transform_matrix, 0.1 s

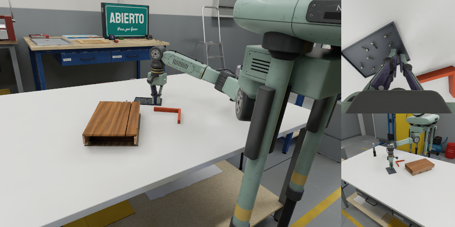R 822 -10 21, 0 0 -100, -87 -49 0, 6. Base. Camera -174 598 460, 75 -53 -40, -56 -83 5
matrix: 0.489 -0.872 -0.001 0.822 -0.872 -0.489 -0.003 -0.010 0.002 0.002 -1.000 0.021; gripper: 0.006
base: 0.000 0.000 0.000

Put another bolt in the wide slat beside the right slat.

matrix: 0.504 -0.864 -0.001 0.818 -0.864 -0.504 -0.003 -0.002 0.002 0.002 -1.000 0.038; gripper: 0.000
